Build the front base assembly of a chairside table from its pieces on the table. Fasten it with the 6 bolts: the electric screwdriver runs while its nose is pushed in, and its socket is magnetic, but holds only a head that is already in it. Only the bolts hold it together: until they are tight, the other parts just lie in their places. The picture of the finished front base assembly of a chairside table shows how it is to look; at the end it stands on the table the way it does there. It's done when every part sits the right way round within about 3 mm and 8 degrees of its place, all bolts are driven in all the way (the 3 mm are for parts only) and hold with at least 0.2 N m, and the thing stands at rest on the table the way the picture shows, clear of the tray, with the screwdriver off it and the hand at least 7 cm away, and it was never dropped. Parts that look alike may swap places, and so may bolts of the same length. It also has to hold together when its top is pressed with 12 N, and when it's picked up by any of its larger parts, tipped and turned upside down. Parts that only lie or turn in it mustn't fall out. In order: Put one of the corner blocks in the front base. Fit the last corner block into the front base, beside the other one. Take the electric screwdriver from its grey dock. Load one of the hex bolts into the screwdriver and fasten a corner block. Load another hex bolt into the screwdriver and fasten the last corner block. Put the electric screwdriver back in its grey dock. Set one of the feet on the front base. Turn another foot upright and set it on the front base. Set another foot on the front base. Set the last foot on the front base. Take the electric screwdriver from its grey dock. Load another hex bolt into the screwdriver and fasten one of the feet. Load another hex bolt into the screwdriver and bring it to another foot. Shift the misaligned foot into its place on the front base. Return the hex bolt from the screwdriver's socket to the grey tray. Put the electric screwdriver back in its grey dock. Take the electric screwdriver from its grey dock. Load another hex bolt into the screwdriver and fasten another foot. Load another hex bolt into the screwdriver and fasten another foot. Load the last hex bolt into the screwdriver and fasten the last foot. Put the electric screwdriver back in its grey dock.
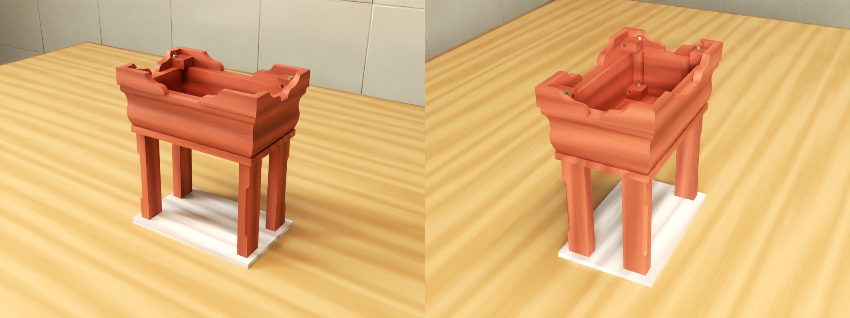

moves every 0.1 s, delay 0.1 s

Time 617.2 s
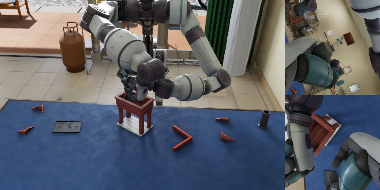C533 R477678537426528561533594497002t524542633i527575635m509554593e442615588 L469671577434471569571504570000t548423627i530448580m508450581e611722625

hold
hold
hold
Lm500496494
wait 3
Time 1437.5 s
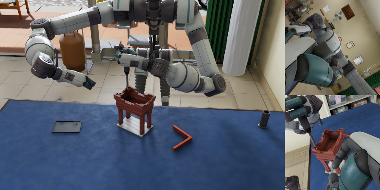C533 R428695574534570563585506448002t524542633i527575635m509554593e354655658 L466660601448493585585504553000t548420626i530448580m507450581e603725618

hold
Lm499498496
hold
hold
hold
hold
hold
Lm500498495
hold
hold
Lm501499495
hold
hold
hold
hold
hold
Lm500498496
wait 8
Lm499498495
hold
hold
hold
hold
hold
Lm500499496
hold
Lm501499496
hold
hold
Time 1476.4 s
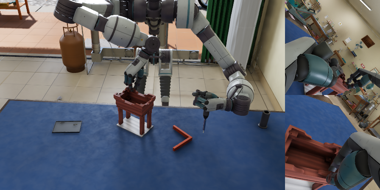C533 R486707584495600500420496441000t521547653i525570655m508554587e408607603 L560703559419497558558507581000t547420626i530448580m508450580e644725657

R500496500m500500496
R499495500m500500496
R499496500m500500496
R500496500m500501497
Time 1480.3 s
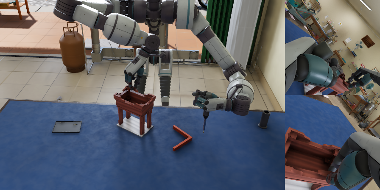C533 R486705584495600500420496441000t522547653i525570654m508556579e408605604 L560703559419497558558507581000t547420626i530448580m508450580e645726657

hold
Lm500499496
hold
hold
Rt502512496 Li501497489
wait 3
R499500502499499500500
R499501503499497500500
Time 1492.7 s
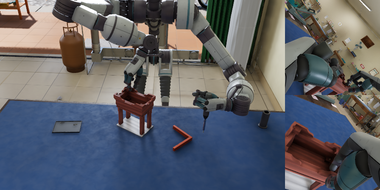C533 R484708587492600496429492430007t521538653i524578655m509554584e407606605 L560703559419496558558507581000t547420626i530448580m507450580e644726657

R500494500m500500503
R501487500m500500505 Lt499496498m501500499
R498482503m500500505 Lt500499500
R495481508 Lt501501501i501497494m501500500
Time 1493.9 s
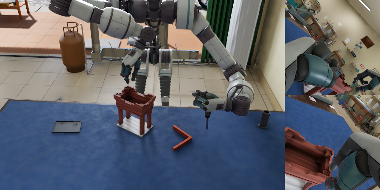C533 R482698591492600496429492430008t521538653i523578655m508554593e401601610 L560703559419496558558507581000t546421627i530448577m508450580e644726657

hold
Li500498498
Lt499498499
Li501499499
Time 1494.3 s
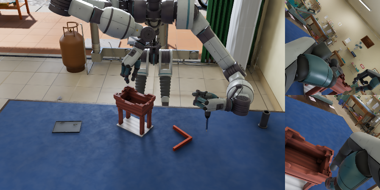C533 R482698591492600496429492430008t521538653i523578655m508554593e401601610 L560703559419496558558507581000t547420626i530447578m508450580e644726657

hold
hold
Li500499499
hold
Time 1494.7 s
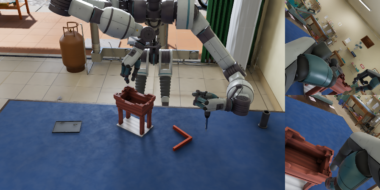C533 R482698591492600496429492430008t521538653i523578655m508554593e401601610 L560703559419496558558507581000t546420626i530447578m508450580e644726657

Lt500499499i500499500
hold
Li501500500
hold
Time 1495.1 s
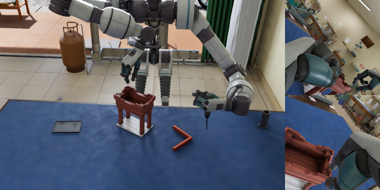C533 R482698591492600496429492430008t521538653i523578655m508554593e401601610 L560703559419496558558507581000t547420626i530447578m508450580e644726657

Li500500501
Li500500501
Lt499499499
Li500501501
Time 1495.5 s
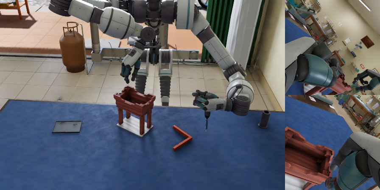C533 R482698591492600496429492430008t521538653i523578655m508554593e401601610 L560703559419496558558507581000t547420626i530447579m508450580e644726657

hold
Lm499500501
hold
hold
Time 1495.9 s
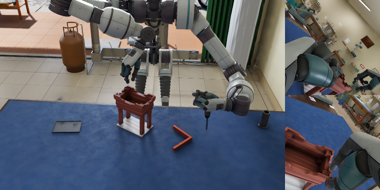C533 R482698591492600496429492430008t521538653i523578655m508554593e401601610 L560703559419496558558507581000t546420626i530448579m507450581e644726657

hold
Lm501500499
hold
hold
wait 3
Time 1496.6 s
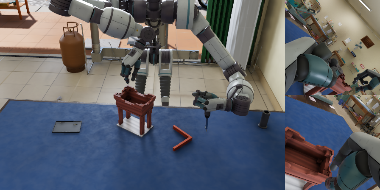C533 R482698591492600496429492430008t521538653i523578655m508554593e401601610 L560703559419496558558507581000t546420626i530448579m508450580e644726657

hold
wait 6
Li499501501m499500500
hold
hold
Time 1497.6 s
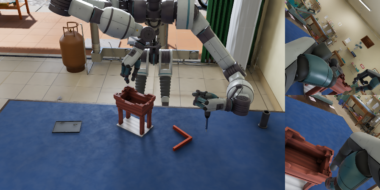C533 R482698591492600496429492430008t521538653i523578655m508554593e401601610 L560703559419496558558507581000t546420626i529448580m507450580e644726657

Lt499498499i500500501m500500499
hold
Li501500501
Lm501500500
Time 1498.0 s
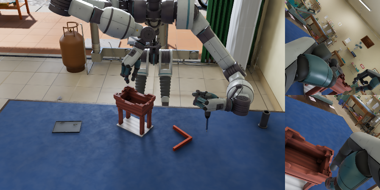C533 R482698591492600496429492430008t521538653i523578655m508554593e401601610 L560703559419496558558507581000t546420626i529448580m507450580e644726657

hold
hold
Lm500499500
hold
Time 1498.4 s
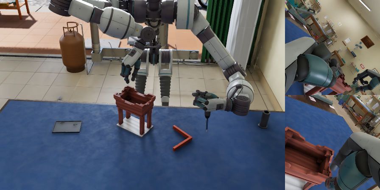C533 R482698591492600496429492430008t521538653i523578655m508554593e401601610 L560703559419496558558507581000t546420626i530448580m508450580e644726657

hold
Lt500498499
Li500499500m500500499
Lt500499499
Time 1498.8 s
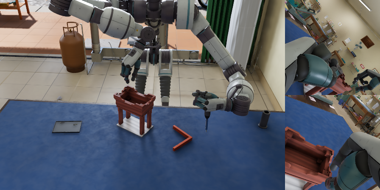C533 R482698591492600496429492430008t521538653i523578655m508554593e401601610 L560703559419496558558507581000t547420626i530448580m508449580e644726657

hold
hold
Li501500500m500501500
hold
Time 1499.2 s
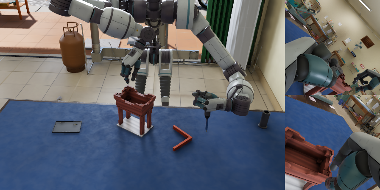C533 R482698591492600496429492430008t521538653i523578655m508554593e401601610 L560703559419496558558507581000t547420626i530447580m508450580e644726657

Li500501500
hold
hold
hold
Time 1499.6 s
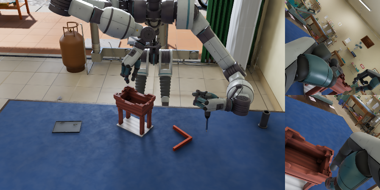C533 R482698591492600496429492430008t521538653i523578655m508554593e401601610 L560703559419496558558507581000t547420626i530448580m508450580e644726657

hold
Lt499499499
hold
hold
Lm500499499
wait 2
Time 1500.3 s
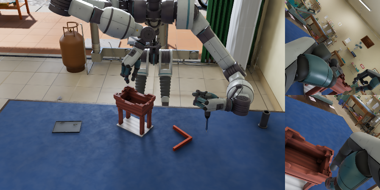C533 R482698591492600496429492430008t521538653i523578655m508554593e401601610 L560703559419496558558507581000t546420626i530448580m508450580e644726657

Lt499498499
hold
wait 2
Li500499500
hold
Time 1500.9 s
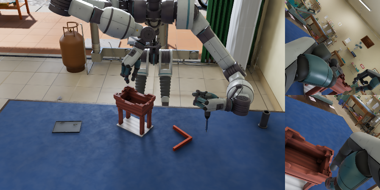C533 R482698591492600496429492430008t521538653i523578655m508554593e401601610 L560703559419496558558507581000t546420626i530448580m508450580e644726657

hold
Lm500501500
Li501500500
hold
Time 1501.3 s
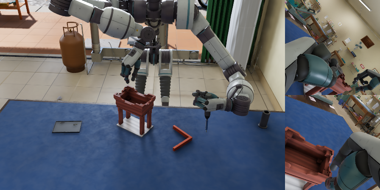C533 R482698591492600496429492430008t521538653i523578655m508554593e401601610 L560703559419496558558507581000t546420626i530447580m508450580e644726657

Li501501500
hold
Li500501501
hold
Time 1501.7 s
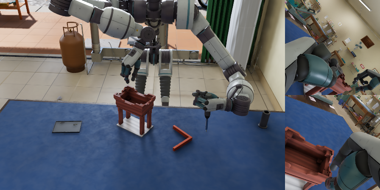C533 R482698591492600496429492430008t521538653i523578655m508554593e401601610 L560703559419496558558507581000t546420626i531448580m508450580e644726657

hold
Lm501499500
Li499500500
hold
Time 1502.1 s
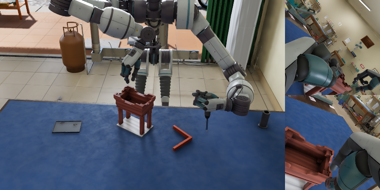C533 R482698591492600496429492430008t521538653i523578655m508554593e401601610 L560703559419496558558507581000t546420626i530448580m508450580e644726657

hold
hold
Lm499500500
hold
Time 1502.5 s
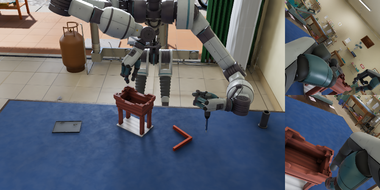C533 R482698591492600496429492430008t521538653i523578655m508554593e401601610 L560703559419496558558507581000t546420626i529448580m508450580e644726657

Li501500500
hold
Lt500498499
hold
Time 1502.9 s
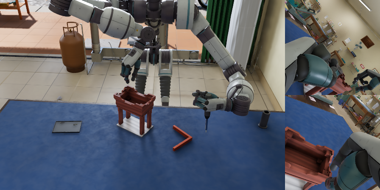C533 R482698591492600496429492430008t521538653i523578655m508554593e401601610 L560703559419496558558507581000t547420626i530448580m507450581e644726657

hold
Lm500501499
hold
hold
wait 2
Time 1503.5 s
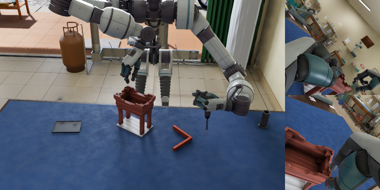C533 R482698591492600496429492430008t521538653i523578655m508554593e401601610 L560703559419496558558507581000t547420626i530448580m508450580e644726657

Li500501500
hold
Rt500499500i500502501 Lt499498498
Rt500490502i499513503 Lm500499500
Rt499472503i498530502
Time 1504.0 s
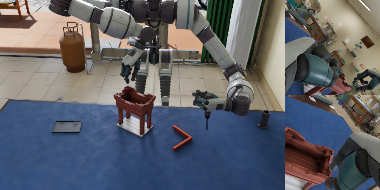C533 R482698591492600496429492430009t521537653i523580655m508554593e401601610 L560703559419496558558507581000t547420626i530448580m508451580e644726657

Rt500461501i498542498
Rt501461497i500536496
Rt501474495i500521495
hold
